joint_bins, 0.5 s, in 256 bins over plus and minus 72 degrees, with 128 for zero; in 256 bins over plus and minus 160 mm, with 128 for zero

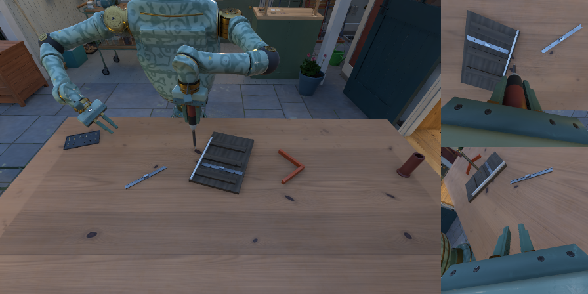R joints 37 76 -56 113 -79 46 -51, 407 -255 107, 20 71 -68, 78 -53 -32, 19. L joints 88 27 -77 99 125 -122 -78, 482 100 219, 0 -1 -100, -18 -98 1, 32. Torso joints 310. Base. Camera 1119 200 690, -72 0 -69, -1 100 1

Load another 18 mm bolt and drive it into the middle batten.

139 136 121 127 76 164 178 34 119 138 133 129 121 129 109 50 128 128 128 128
